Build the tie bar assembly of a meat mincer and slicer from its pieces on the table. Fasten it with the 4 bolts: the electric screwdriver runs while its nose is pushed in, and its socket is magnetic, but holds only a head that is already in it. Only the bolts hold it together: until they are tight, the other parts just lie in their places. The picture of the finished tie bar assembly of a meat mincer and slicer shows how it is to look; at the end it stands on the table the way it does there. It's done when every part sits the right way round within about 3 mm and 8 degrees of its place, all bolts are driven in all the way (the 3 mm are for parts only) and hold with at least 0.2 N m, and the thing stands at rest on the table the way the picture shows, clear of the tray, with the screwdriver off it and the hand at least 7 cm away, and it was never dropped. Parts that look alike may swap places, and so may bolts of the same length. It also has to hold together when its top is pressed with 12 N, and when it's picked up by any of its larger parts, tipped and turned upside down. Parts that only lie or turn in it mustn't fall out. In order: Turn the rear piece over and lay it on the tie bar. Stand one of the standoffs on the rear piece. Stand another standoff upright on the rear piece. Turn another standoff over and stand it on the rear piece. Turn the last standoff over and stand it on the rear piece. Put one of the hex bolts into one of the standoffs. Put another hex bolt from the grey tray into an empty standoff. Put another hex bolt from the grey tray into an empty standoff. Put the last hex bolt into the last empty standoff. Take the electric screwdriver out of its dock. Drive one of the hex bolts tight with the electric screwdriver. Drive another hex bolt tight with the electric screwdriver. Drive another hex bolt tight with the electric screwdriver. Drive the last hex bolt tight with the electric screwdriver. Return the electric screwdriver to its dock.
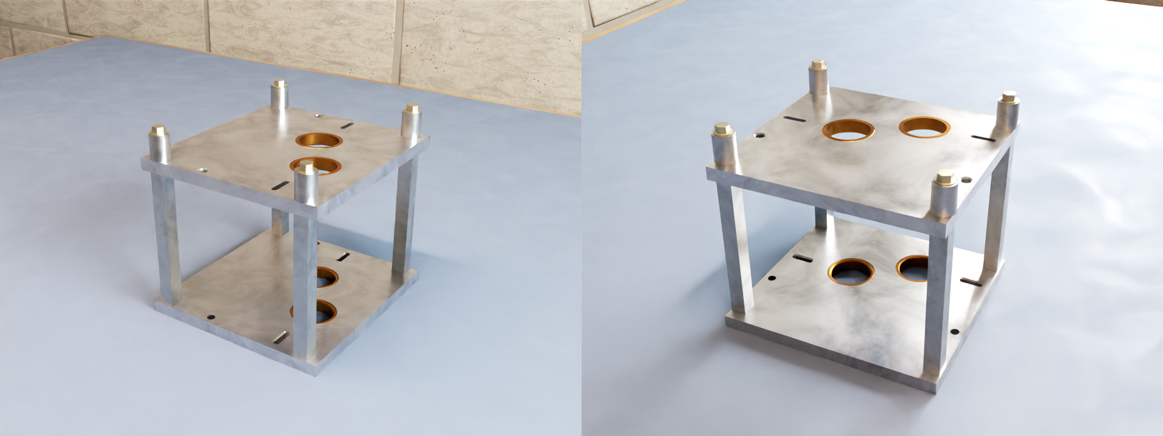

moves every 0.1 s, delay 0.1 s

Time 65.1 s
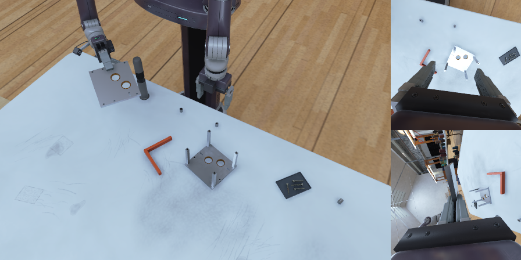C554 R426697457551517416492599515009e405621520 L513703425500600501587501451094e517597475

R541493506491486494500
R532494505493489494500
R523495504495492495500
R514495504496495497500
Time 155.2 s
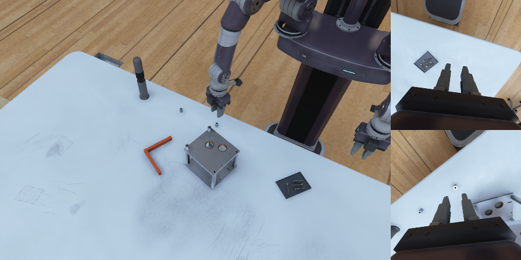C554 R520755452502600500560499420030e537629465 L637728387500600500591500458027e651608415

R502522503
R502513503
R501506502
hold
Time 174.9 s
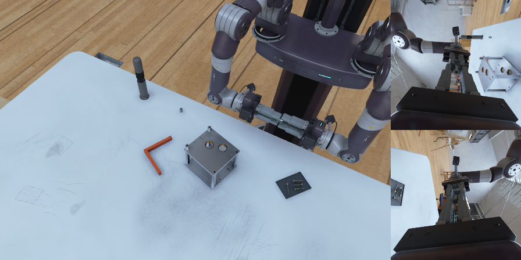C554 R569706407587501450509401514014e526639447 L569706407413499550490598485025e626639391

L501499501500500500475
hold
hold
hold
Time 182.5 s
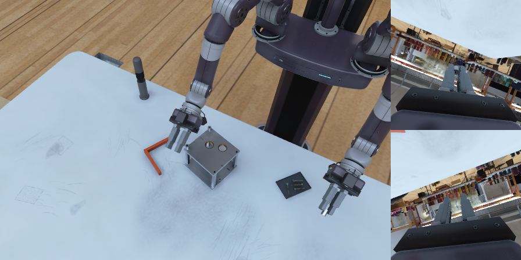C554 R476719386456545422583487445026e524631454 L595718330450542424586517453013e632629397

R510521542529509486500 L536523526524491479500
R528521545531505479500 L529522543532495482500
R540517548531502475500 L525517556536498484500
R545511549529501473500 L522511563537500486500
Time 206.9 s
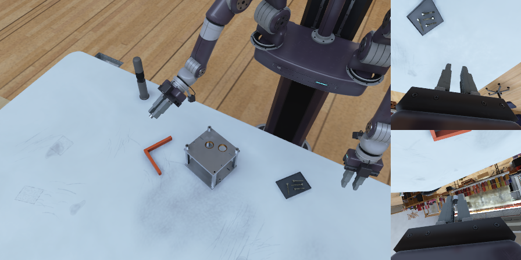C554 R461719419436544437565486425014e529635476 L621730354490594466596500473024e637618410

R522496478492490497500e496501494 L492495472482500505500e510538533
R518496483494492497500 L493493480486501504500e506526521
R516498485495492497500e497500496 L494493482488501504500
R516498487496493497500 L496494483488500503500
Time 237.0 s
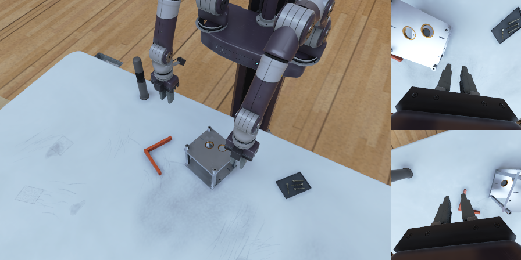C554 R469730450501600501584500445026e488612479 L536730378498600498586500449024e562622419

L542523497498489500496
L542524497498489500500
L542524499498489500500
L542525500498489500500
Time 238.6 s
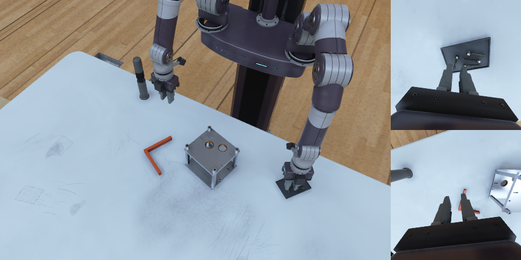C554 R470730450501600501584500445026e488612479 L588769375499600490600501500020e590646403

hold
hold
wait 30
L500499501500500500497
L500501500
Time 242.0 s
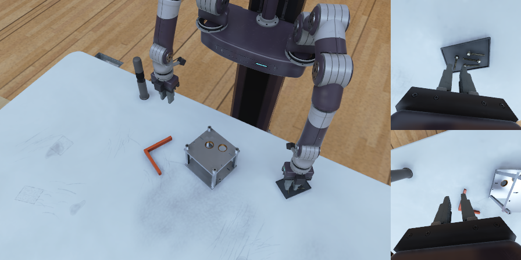C554 R470730450501600501584500445026e488612479 L588769375499599490600501500020e590646403

L500503500500500500496
L500504501
L500505502500500500497
L499505502
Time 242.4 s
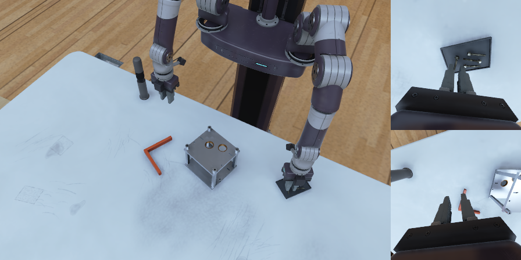C554 R470730450501600501584500445026e488612479 L588771375499600490600500500011e590648403

L499505501
L499504501
L500503501
L500503501
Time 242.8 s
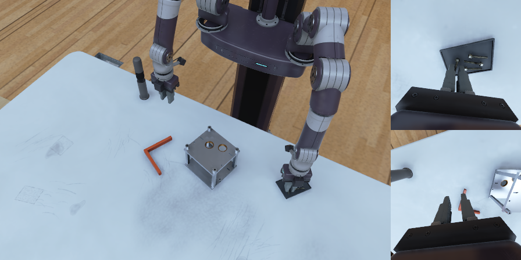C554 R470730450501600501584500445026e488612479 L587773375500600490600500500011e590650403

L500503501
L501503501
L501503501
L500503501
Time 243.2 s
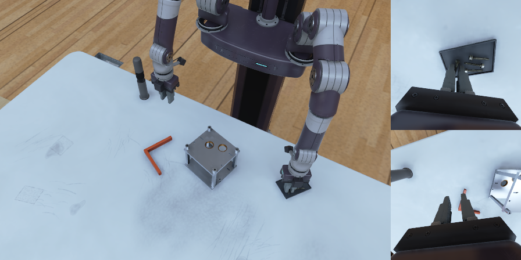C554 R470730450501600501584500445026e488612479 L588775375500600490600500500011e590651402

L500503501
L500502501
L500501501
L500499501
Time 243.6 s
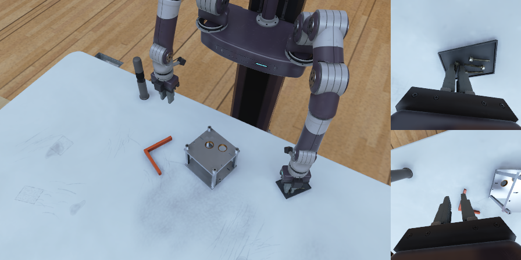C554 R470730450501600501584500445026e488612479 L587776375500600490600500500011e590652402

hold
hold
hold
hold
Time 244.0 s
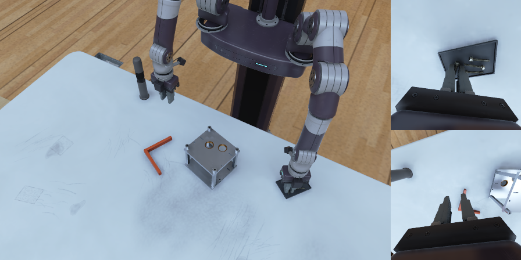C554 R470730450501600501584500445026e488612479 L587776375500600490600500500011e590652402

hold
L500499501499500500489
hold
hold
hold
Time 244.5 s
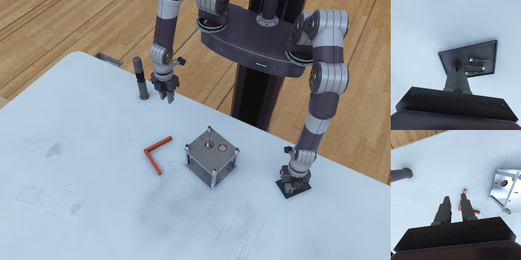C554 R470730450501600501584500445026e488612479 L587776375500599490600500500004e590652402

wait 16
R502497499500500499500 L500497500
R506494497499500496500 L500493500
R513489491497500493500 L498487502501498500500
R519485485496500490503 L495481503502496501500
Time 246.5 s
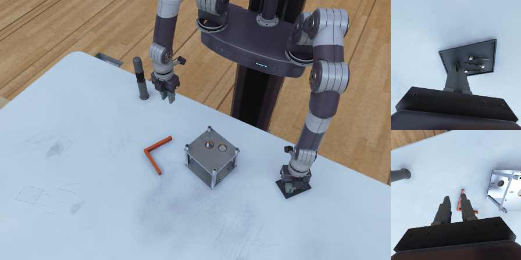C554 R472727448506600499583494445026e489611480 L587773375500599490600500501004e589650403

R524481479495499487500 L489474507503492502500
R528478474492497485494 L481469511505488503500
R532477471490496485500 L474468515507485505500
R535478468488496485496 L467469518508483506500
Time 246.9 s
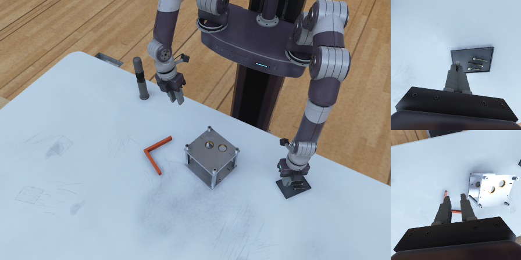C554 R484719437525596490582473450022e491608480 L580761379497600496598504517004e586638406

R537480466485496486500 L462470520508484507500
R536483467482497487500 L460472521508487507500
R532487470482499488500 L459472521508489507500
R526492475483500490500 L460473520507491507500
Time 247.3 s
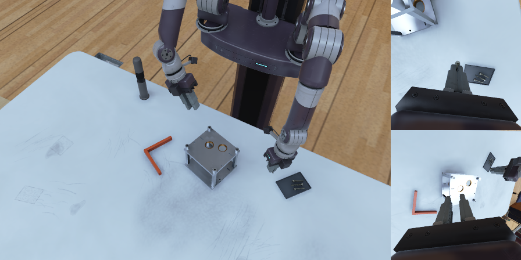C554 R498713424541587473578451461021e494609480 L565750386489599504593509536004e580630411

R519497482485500493500 L460474521507492507500
R512501488489500495500 L459474522508492507500
R507501494493500497500 L457474523508492508500
L457474523508492509500
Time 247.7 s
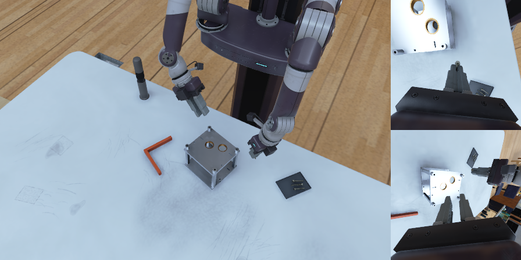C554 R505712417549576458572437471021e495613480 L546738396477597512586514550004e572621419

L457473524508491509500
L456472522509489510500
L455473520511486512500
L456477519512483514500
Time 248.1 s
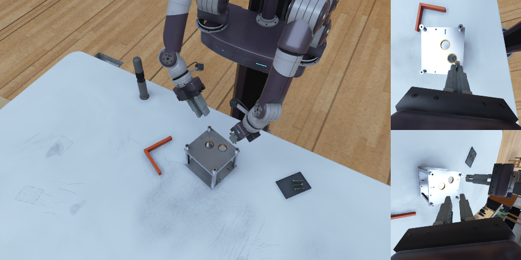C554 R505712417549576457572437472021e495614481 L527727405462591519574517565004e568616425

L461482517512482514500
L468488514511483514500
L477494510508486511500
L486498506505490508500
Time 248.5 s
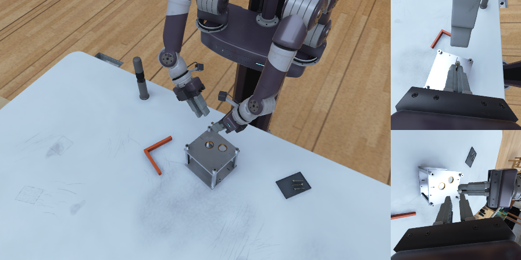C554 R505712417549576457572437472021e495614481 L513722410442579520553518583004e567617428

L493500504503495505500
hold
hold
hold
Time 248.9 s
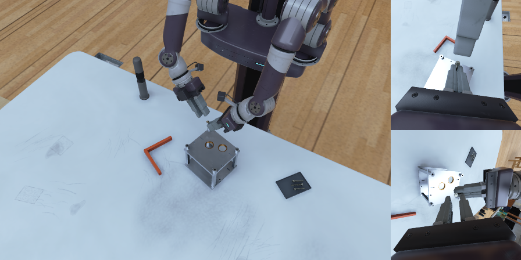C554 R505712417549576457572437472021e495614481 L511722411438576519548518586004e567618428

L500499501
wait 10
R501500500
R502501500
R502502499
R503503498
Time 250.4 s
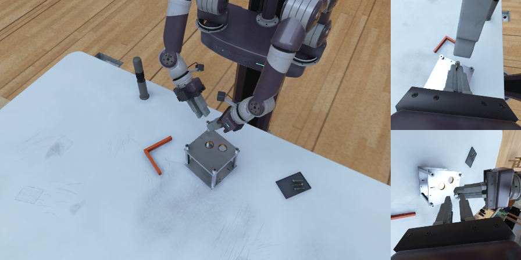C554 R506713417549576457572437472021e495614480 L511722411438576519548518586004e567618428

R505505497501500500500
R506507496
R506508496500500501500
R506508496
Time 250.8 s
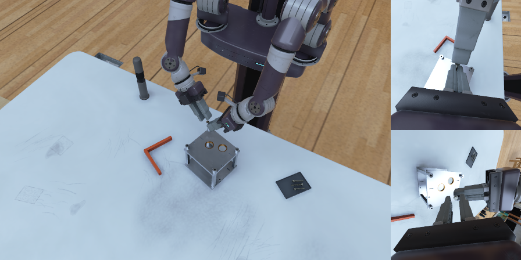C554 R508716414549576458572437471021e496616477 L511722411438576519548518586004e567618429

R505507497
R504505498
R503502499
hold
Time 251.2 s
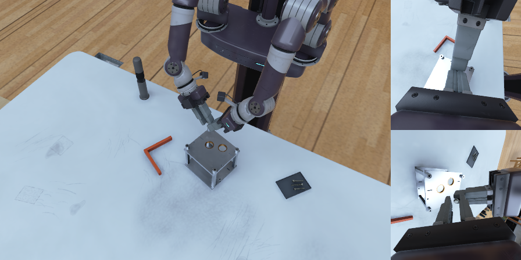C554 R509718413549576458573438471021e496618476 L511722411438576519548517586004e567618428

hold
R501500500500500500480
hold
hold
hold
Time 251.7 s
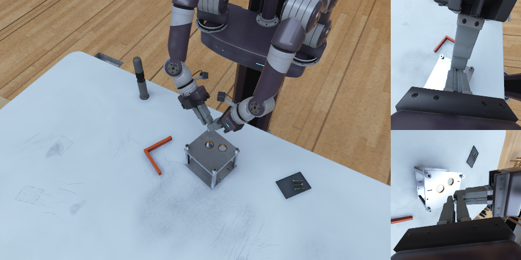C554 R509718413549576458573438471011e496618476 L511722411438576519548518586004e567618428

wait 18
L500498501500500500514
L500498501500500500512
hold
hold
hold
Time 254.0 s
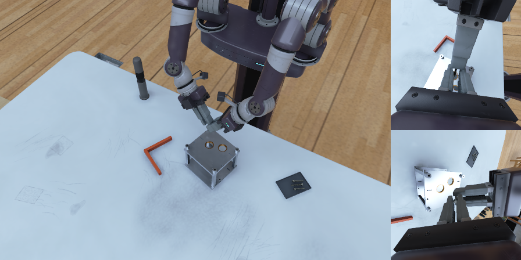C554 R509718413549576458573437471011e496618476 L511722411438576519548517586016e567618428

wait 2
R501498502
R500496503500499501500
R497494502500495503500
R494493502501489506500 L501499501
R491495500502482510500 L504498500
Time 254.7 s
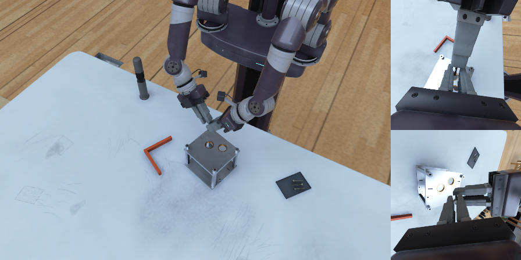C554 R508717414549578460576440475011e496617476 L511722411438576519548518586016e567618429

R488497496502477513500 L507497498
R487501492502472516500 L512495496499503499500
R485506488502468519500 L516494495497507497500
R482509486501466520500 L522496495494513495500
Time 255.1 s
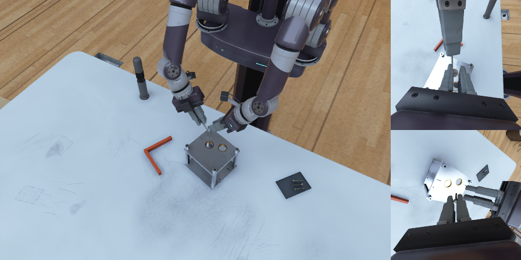C554 R503717411543588480590457505011e495616471 L514720410439577520551518584016e568617428

R481510486501466521500 L527499494492518492500
R482511488501467521500 L533504494489524490500
R484512489500468520500 L538509494486528488500
R488513491500472518500 L543512493485530488500
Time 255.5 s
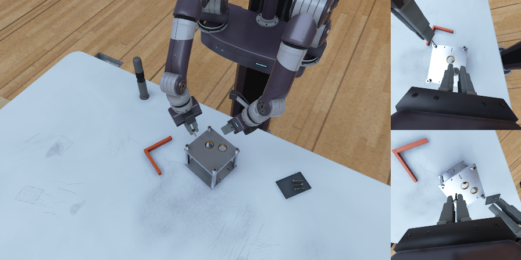C554 R494722405518598499582486555011e498623459 L529722407459588524579521558016e571613427

R492512495500477515500 L546514491485531488500
R495510498499484511500 L547514489485531488500
R497507499499490506500 L546513489485532489500
R499504501500496503500 L541510491485533490500
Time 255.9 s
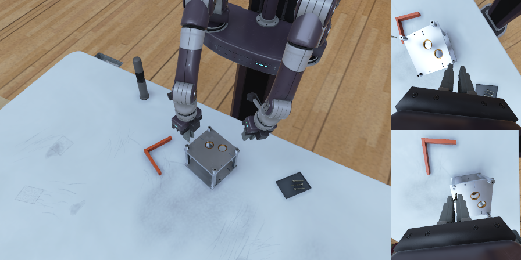C554 R491727403501600501567498574011e501627456 L549728402483597517598515513016e574613426

R500501501500499501500 L533508492486533492500
L524506494488530493500
L517504496490526494500
L510501497493519496500
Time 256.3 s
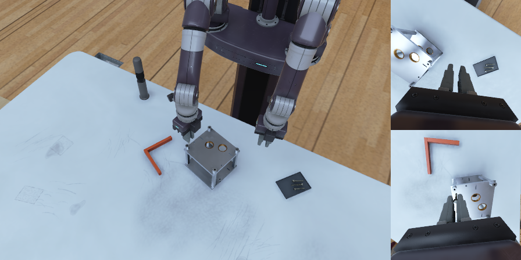C554 R491728403500600501566499575011e502627456 L560731399497600504595504468016e575612427

L505499499495512497500
L502499500498506498500
hold
hold
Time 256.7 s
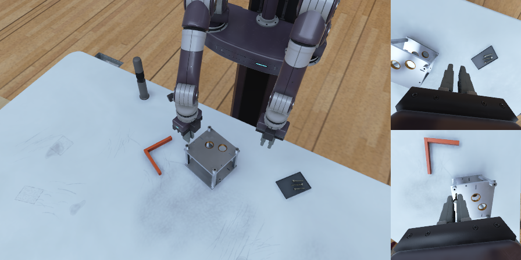C554 R491728403501600501566499575011e502627456 L561731399500600501591501457016e575611428

hold
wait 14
R498500502
R496501502499500501500
R495503503
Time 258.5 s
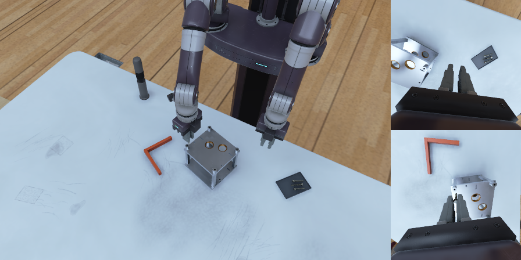C554 R491728403501600501566499575011e501627456 L561731398500600501591501458016e575612428

R496503503
R498504502499500501500
R500504501498500501500
R501504501
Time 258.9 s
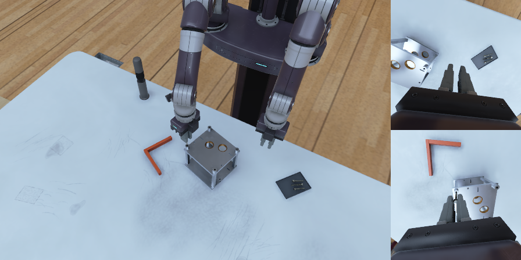C554 R489730403499600500566500575011e501627456 L561731398500600501591501458016e575612428

R501503501
R500504502
R500504502
R500504501
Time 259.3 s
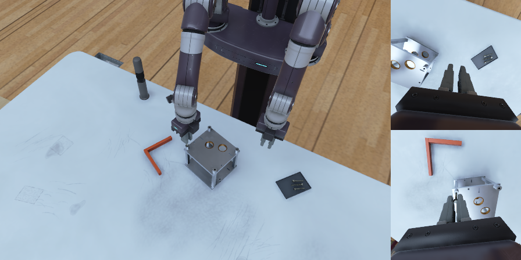C554 R490732404499600499566501575011e501629456 L561731398500600501591501458016e575612428

R500503501
R500503501
R500504502
R500504502
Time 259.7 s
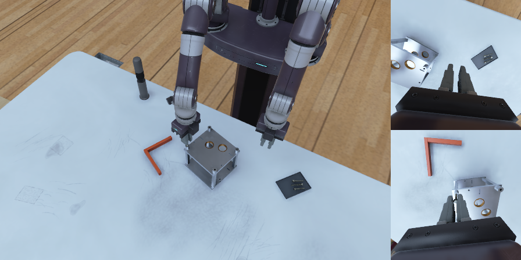C554 R490733404499600499566501575011e501629456 L561731398500600501591501458016e575612428

R500504501
R500504501
R500503501
R500503501
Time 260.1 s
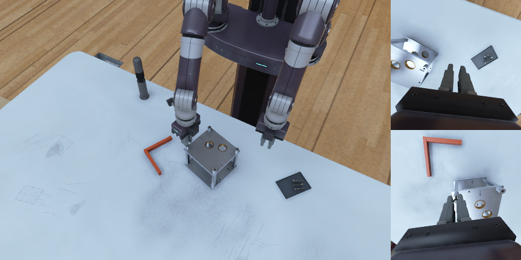C554 R490736404499600499566501575011e501631455 L561731398500600501591501458016e575612428

R500504501
R500504501
R500504501
R500504501
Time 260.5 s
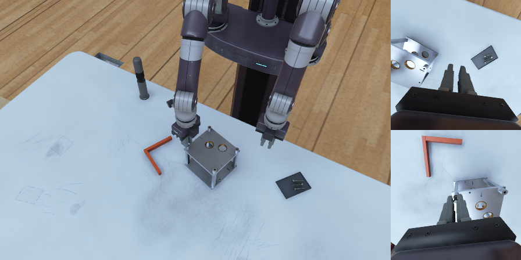C554 R490738404499600499566501575011e500633454 L561731398500600501591501458016e575612428

R500503501
R500502501
R500502501
hold
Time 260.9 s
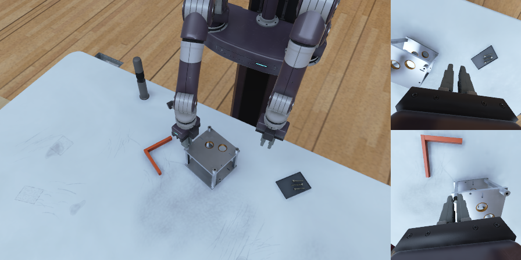C554 R490739404499600499566502575011e500633454 L561731398500600501591501458016e575612428

R500501502
R501502502
R500502501
R500499501
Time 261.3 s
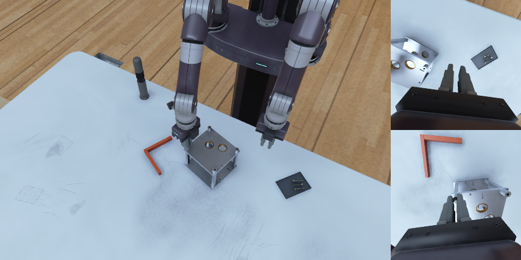C554 R490740404499600499566502575011e500634454 L561731399500600501591501458016e575612428

hold
hold
hold
hold
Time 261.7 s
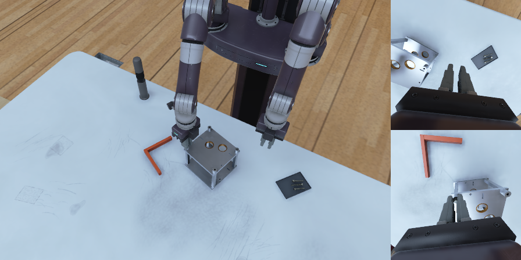C554 R490740404499600499566502575011e500634454 L561731398500600501591501458016e575612428

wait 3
R500499501500492500500
R500499500500482500500
R501500500500469500500
R501500500499459500500
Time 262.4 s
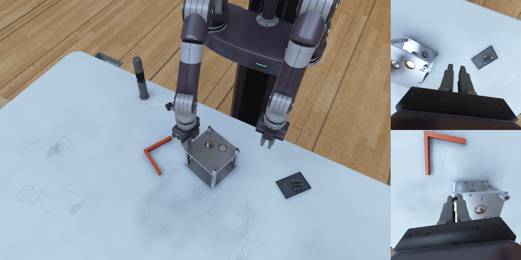C554 R490740404499600499556501583011e500634454 L561731398500600501591501458016e575612428

R501500501499454500500
R501500501500453500500
R501500502500453500500
R501500502500452499500
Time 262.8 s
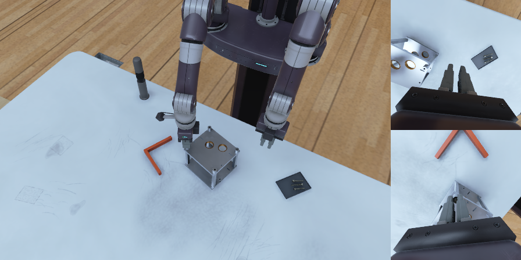C554 R490740404500600498494502600011e500634454 L561731399500600501591501458016e575612428

R501500502500452499500
R500500502500453500500
R501501501500461500500
R501501501501471500500
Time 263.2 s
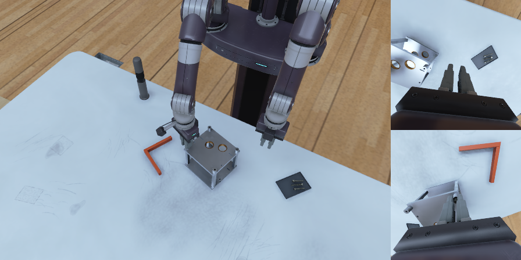C554 R490740403502600499431503572011e499634454 L561731398500600501591501458016e575612428

R501501501500491499500
R500502502500514499500
R500502502500534500500
R500502502500547500500
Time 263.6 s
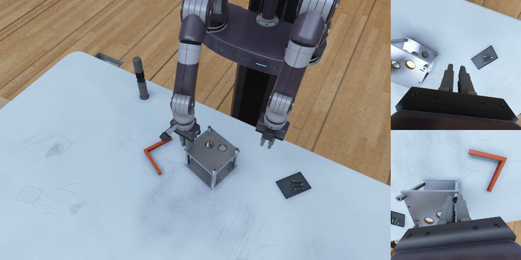C554 R490740403503600499421503561011e499634453 L561731399500600501591501458016e575612428

R500502502500553500500
R500502502501555499500
R500502502501556499500
R501502502500555500500
